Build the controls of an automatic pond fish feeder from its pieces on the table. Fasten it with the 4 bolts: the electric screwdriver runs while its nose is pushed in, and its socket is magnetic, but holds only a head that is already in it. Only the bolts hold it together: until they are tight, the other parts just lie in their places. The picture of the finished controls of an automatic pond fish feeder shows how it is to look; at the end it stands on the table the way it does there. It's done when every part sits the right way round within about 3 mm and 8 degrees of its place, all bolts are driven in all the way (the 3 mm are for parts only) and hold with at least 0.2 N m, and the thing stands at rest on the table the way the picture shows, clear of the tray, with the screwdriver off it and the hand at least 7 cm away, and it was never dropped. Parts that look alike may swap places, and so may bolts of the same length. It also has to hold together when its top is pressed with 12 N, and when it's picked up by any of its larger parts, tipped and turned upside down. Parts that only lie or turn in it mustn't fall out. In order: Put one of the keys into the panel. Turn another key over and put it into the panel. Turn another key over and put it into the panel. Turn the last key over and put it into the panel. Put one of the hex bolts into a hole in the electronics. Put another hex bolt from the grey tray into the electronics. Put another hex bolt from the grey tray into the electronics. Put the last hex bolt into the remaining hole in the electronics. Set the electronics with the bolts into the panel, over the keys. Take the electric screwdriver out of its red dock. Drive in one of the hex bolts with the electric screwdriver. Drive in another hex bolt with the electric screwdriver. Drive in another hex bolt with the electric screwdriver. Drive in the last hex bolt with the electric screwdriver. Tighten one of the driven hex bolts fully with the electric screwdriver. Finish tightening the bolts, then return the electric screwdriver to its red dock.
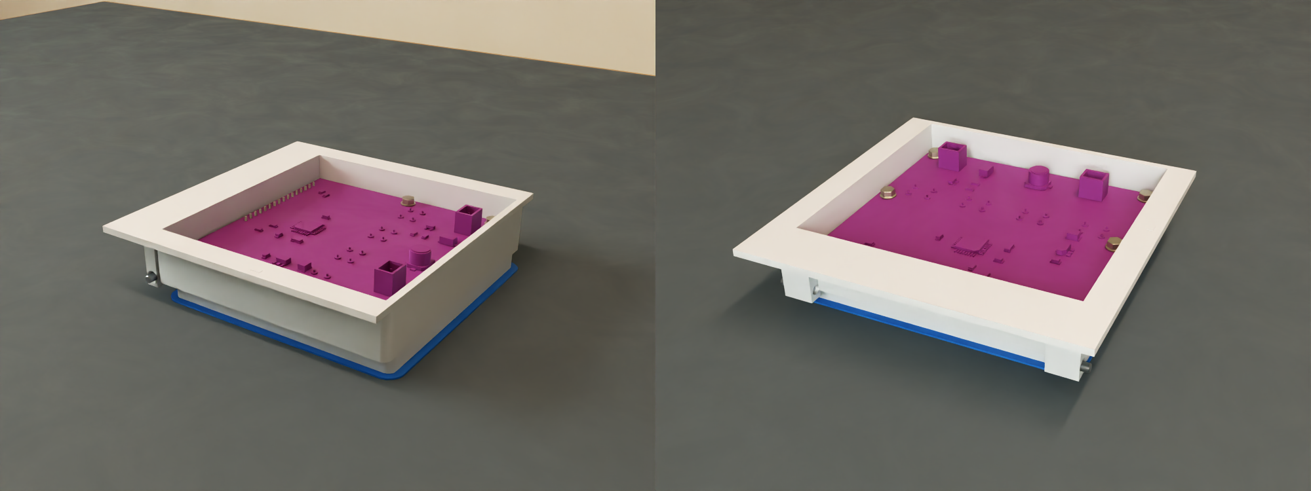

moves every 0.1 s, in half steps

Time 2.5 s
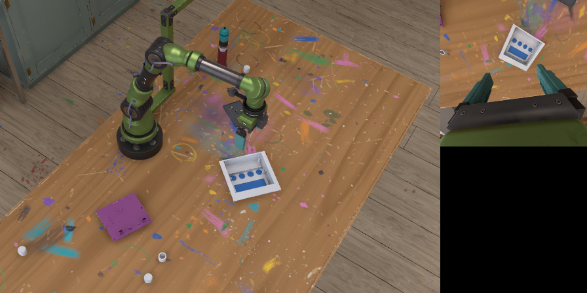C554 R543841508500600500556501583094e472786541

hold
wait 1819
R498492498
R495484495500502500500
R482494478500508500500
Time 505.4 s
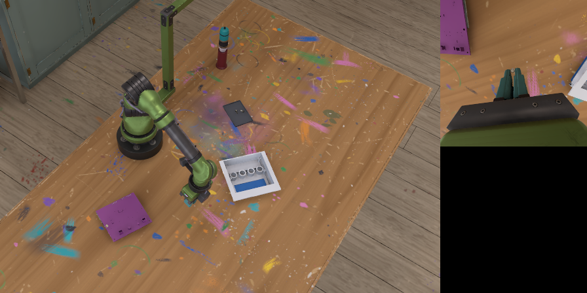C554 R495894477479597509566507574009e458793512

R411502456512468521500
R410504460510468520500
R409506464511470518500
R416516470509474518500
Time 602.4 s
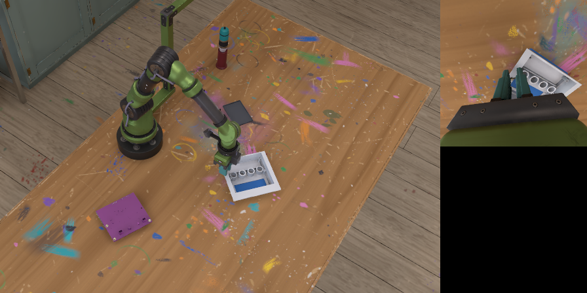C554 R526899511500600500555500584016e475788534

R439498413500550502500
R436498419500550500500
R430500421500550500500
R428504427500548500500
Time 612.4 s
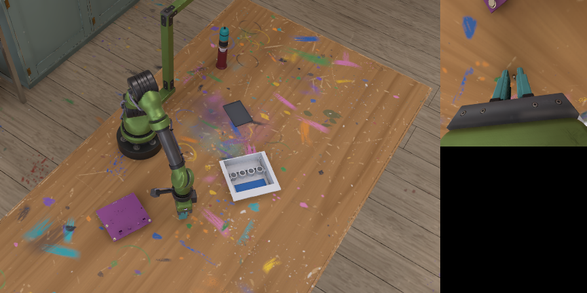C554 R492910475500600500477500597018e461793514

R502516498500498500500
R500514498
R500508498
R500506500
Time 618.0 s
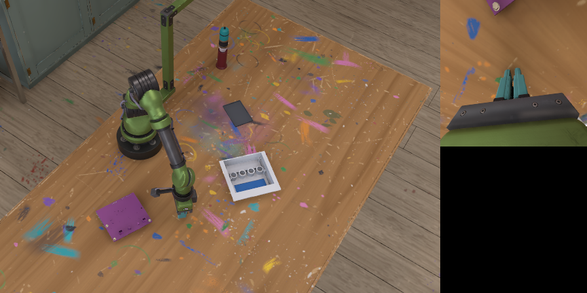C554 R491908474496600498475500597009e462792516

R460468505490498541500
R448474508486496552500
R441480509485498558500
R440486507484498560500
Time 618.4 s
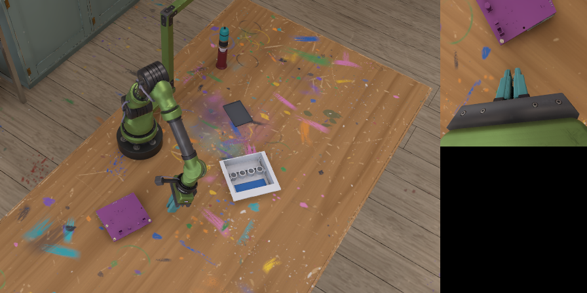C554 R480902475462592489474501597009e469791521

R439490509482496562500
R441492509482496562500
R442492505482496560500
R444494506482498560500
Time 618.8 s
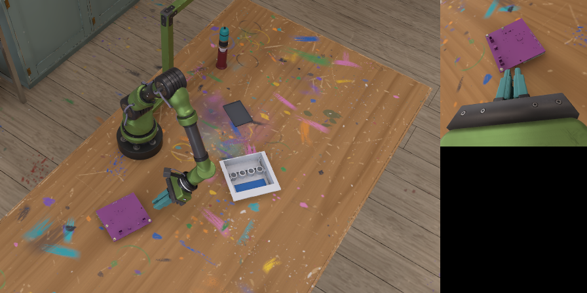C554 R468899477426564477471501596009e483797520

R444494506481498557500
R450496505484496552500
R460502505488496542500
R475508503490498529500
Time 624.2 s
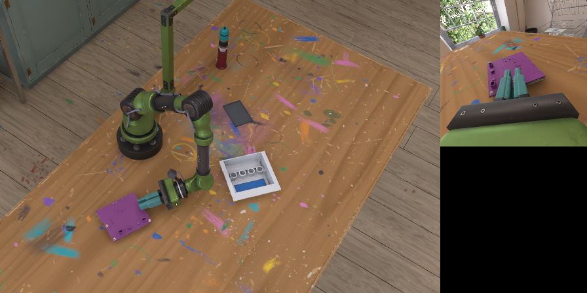C554 R456901478408522468468502595009e501814516

hold
R502502500
R500502500498500500500
R500504498494500497500
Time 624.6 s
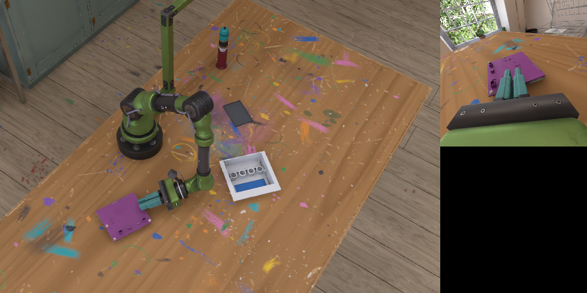C554 R456902478408521468468503595009e501815516

R500502498493500495500
R500502500491500494500
R500502500491500494500
R500502500499500494500
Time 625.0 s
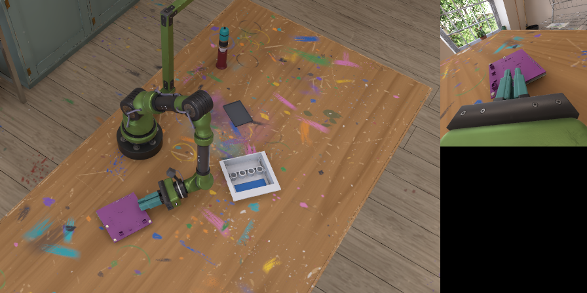C554 R456902478409524467468510594009e501814516

R502502498505500495500
R502502500508500500500
R502502500508500502500
R500500500505500505500
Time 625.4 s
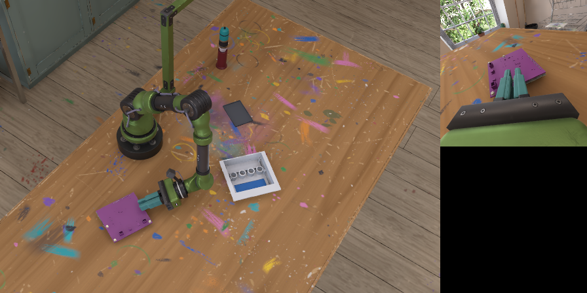C554 R456902477409525468468505595009e500813516

R500500500503500507500
R500500500500500508500
R500500500497500507500
R500498500493500505500
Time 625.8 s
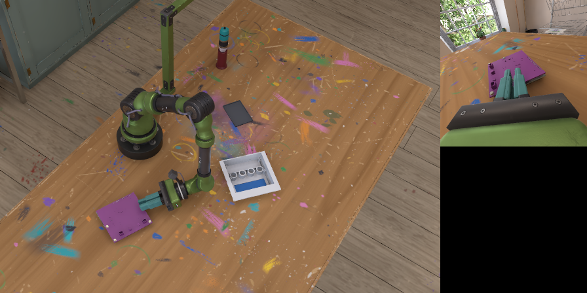C554 R456902478407520468468504595009e502816516

R500498500492500500500
R500500500493500497500
R500502500495500495500
R500502498497500493500
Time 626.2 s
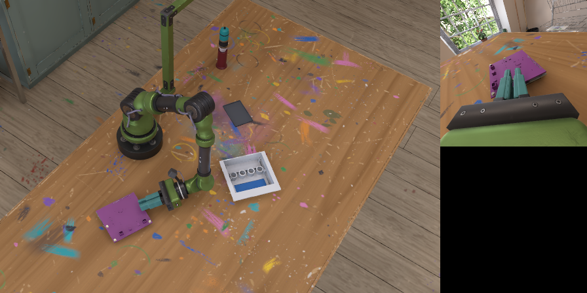C554 R456902477408521467468509594009e502816516

R498502498501500494500
R500502500506500499500
R500502502509500504500
R500502502509500504500
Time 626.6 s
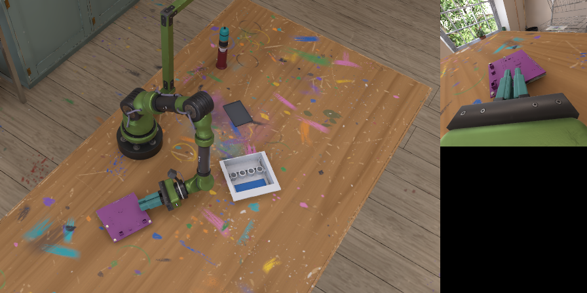C554 R456902477408522468468505595009e502815516

R500502500507500503500
R500502500506500503500
Re495500493
hold
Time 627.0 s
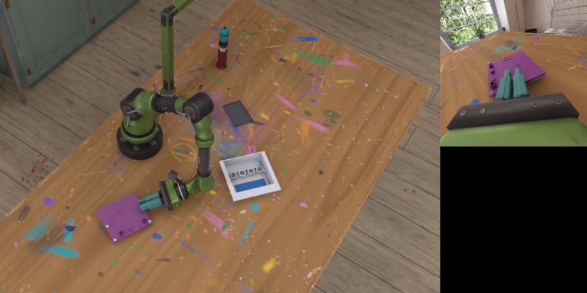C554 R456902477407521469468502595009e502815515

hold
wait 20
R500504500
R500506500
R500506500500500500506
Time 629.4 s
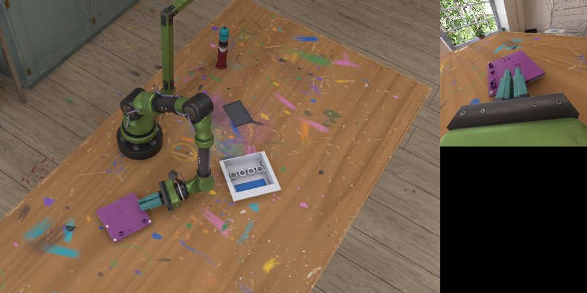C554 R456903478407521469469502595009e501816515

R500506500
hold
hold
hold
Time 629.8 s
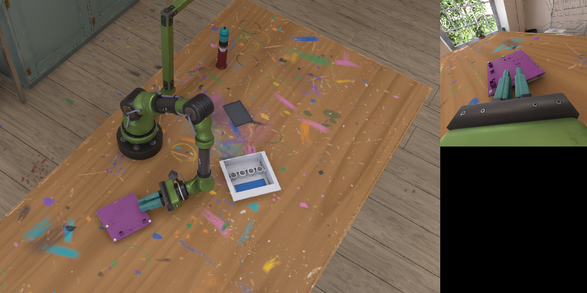C554 R456903478407521469468502595015e502816514

hold
R500500500
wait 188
R500498500
R498488498500498498500
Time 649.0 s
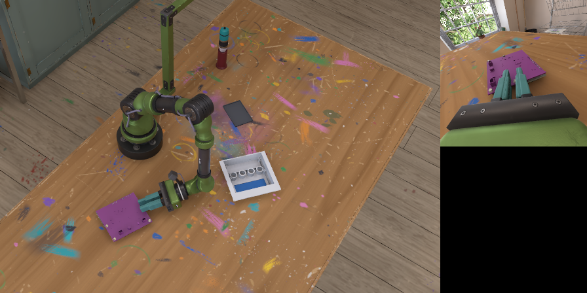C554 R456903478407521469468502595015e502816514

R497478495503498493500
R492478486508496477500
R486482475513492462500
R482488468518488450500
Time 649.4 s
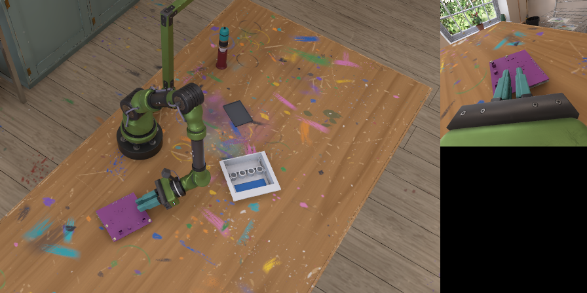C554 R454899474413538467465502594015e491804517

R480494464521488445506
R480500464525488444500
R480502464527488444500
R480502464527488444500
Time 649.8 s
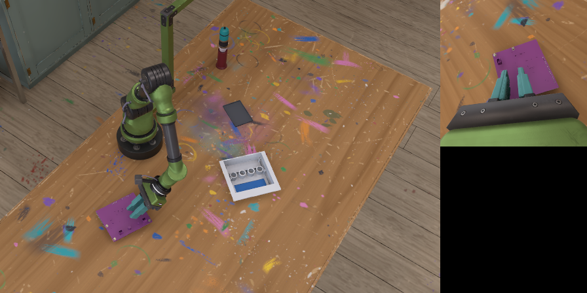C554 R449899467440575472458500591021e468790522

R481502462527488446500
R480502464526486448500
R482502466526486450500
R484506466527488454500
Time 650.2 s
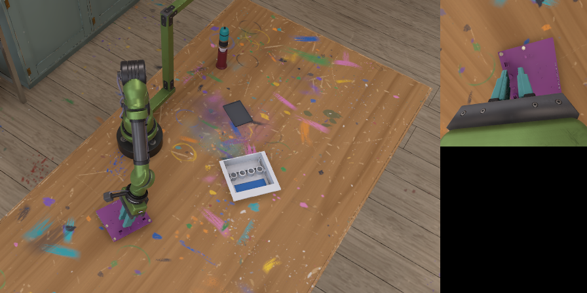C554 R445899459475596486450500587021e452788521

R483512470526490458500e450524452
R488516479519492467500
R494518489510494481500
R497514495503498493500
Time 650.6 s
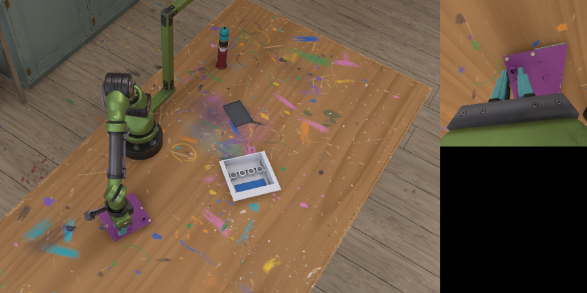C554 R442902454498600499445500584021e444793512

hold
hold
hold
hold
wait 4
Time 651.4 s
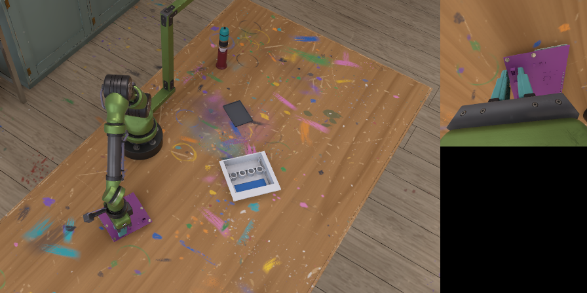C554 R442903454500600500445500584021e444793512

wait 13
R500502500e509502498
R500510500
R500518500
R500520502e509508487
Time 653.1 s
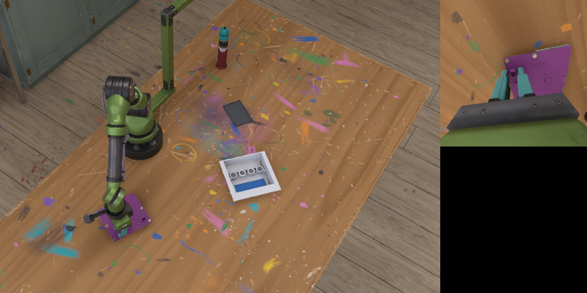C554 R442905454500600500445500584021e445794510

R500516502
R500508500
hold
hold
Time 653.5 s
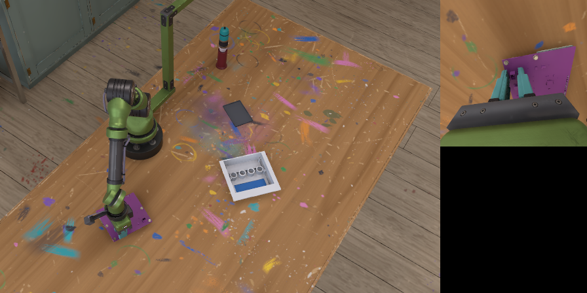C554 R442907454500600500445500584021e446795509

R500500500500498500479
hold
hold
hold
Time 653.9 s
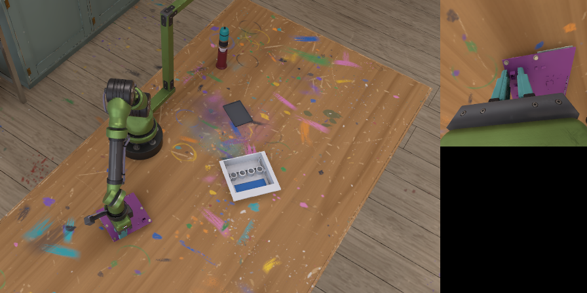C554 R442907454500600500444500583013e446795509

hold
hold
hold
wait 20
R500492500
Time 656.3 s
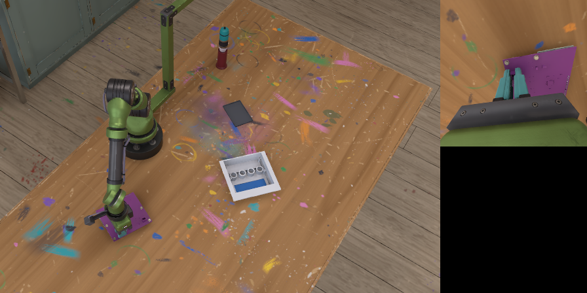C554 R442907454500600500444500583010e446795509

R502478500e514492511
R502468498
R502464498502500500500e521490516
R500470500
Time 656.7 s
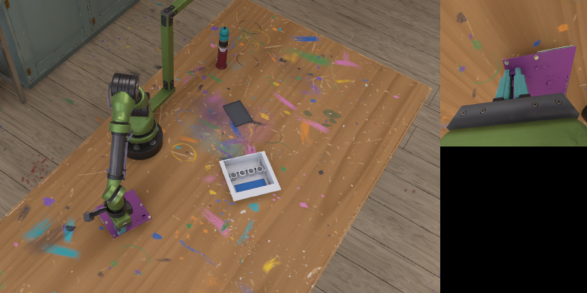C554 R443901454500600500444500583010e449793512

hold
hold
hold
hold
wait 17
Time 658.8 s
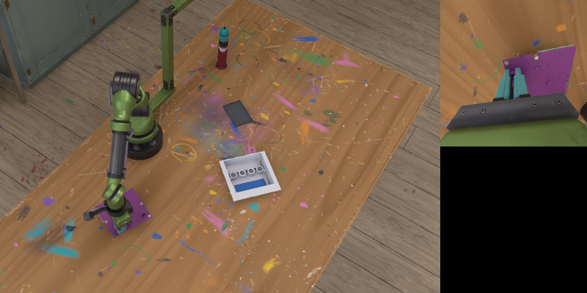C554 R443900454500600500444500583010e450792513

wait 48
R502490500
R502478502
R509464504502506500500
R522452504502518500500
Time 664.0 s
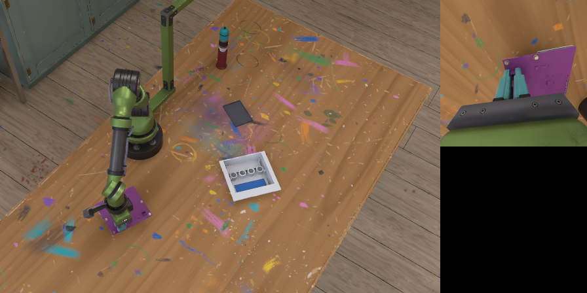C554 R443896455500600500446500584010e450791516

R539452508500530500500
R554466516500542500500
R561480522502548502500
R565488521502550502500
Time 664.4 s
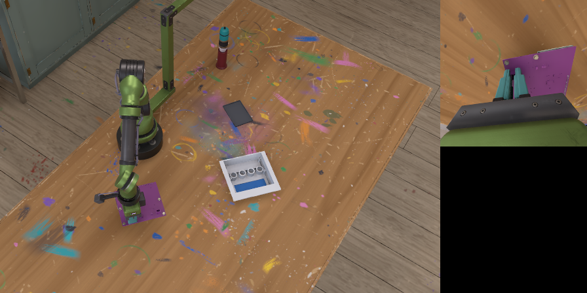C554 R454888458499600500473500596010e454787523

R566492519502550500500
R565496521502548500500
R567498523502548500500
R566498525502550500500
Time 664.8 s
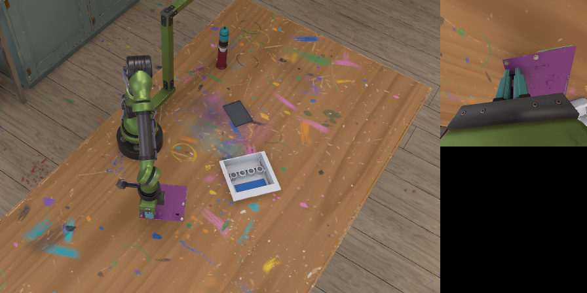C554 R469887462498600500509500600010e459787526

R565500525502550500500
R563500524502550500500
R562500526502550500500
R562498526500550500500
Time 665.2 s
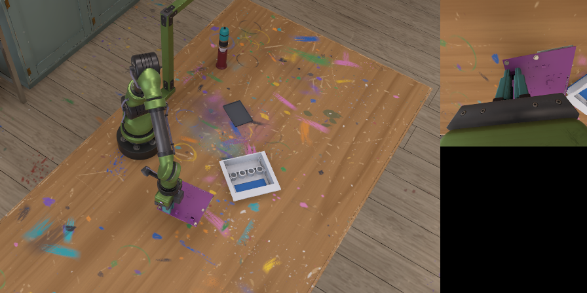C554 R481887467497600501541500591010e463787528

R562498526500550500500
R562498528502550498500
R559500530502550498500
R557498531502548500500
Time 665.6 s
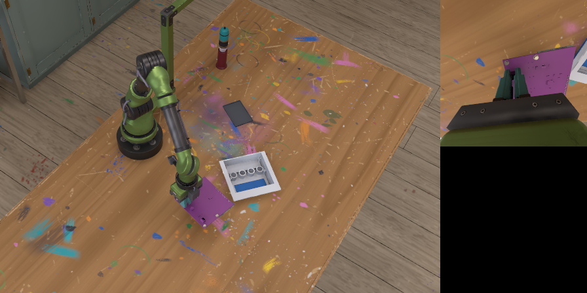C554 R496887474497600502575500566010e467787530

R558498536502548500500
R560500536502550498500
R558502538502550498500
R558502540502550500500
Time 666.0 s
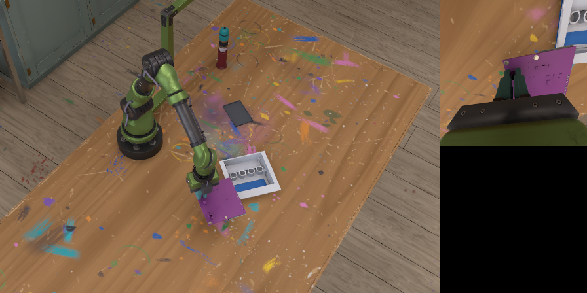C554 R508887482498600504594501534010e471787532

R555500543500550500500
R553498545500550498500
R550498546502550498500
R553498545502550498500
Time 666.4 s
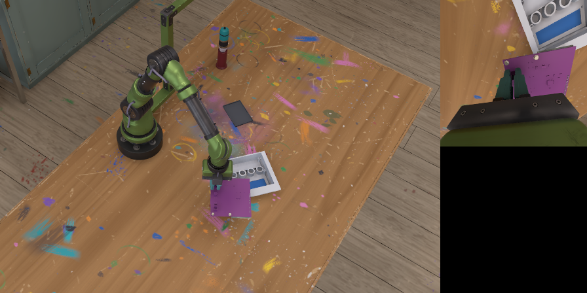C554 R520887491499600505600501497010e475788535

R550498546500548498500
R549498550500548498500
R549498552502550498500
R549498554502550500500
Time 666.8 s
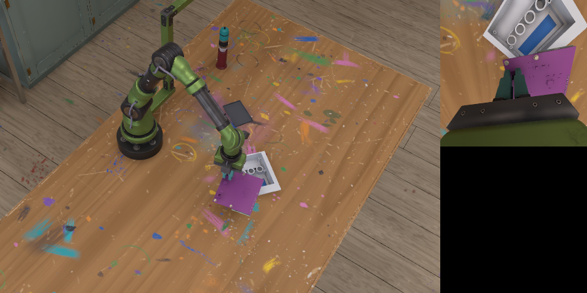C554 R531887502501600506592501460010e478788539

R549498554500550500500
R551498555500550498500
R549500554500550498500
R546502556500548498500
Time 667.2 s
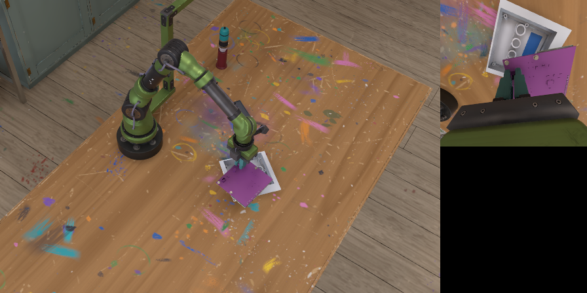C554 R542887514503600505571501429010e482789544

R544506557500548498500
R542512557500550498500
R539520552500546498500
R532530543500538500500
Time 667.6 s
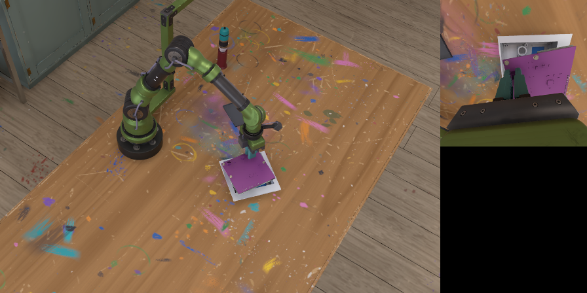C554 R551890526506600504541501409010e487791549

R525534529500526500500
R513534515498512500500
R507526505
R502514500
